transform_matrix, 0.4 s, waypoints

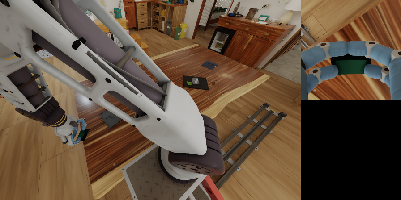R 654 349 854, 0 1 -100, 83 -55 0, 0, tips 18 -9 130, 18 3 130, -18 26 130, -18 -26 130. Base. Head -34 50. Camera 273 147 1383, 53 -36 -77, -56 -83 0
matrix: 0.552 0.834 0.002 0.654 0.834 -0.552 0.005 0.349 0.005 -0.001 -1.000 0.854; gripper: 0.000; thumb: 0.018 -0.009 0.130; index: 0.018 0.003 0.130; middle: -0.018 0.026 0.130; ring: -0.018 -0.026 0.130
base: 0.000 0.000 0.000
head: -0.595 0.873

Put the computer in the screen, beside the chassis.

matrix: 0.880 0.476 0.004 0.650 0.476 -0.880 0.001 0.202 0.004 0.002 -1.000 0.856; thumb: 0.019 -0.005 0.128; index: 0.018 -0.003 0.127; middle: -0.018 0.019 0.128; ring: -0.018 -0.019 0.128
head: -0.594 0.873
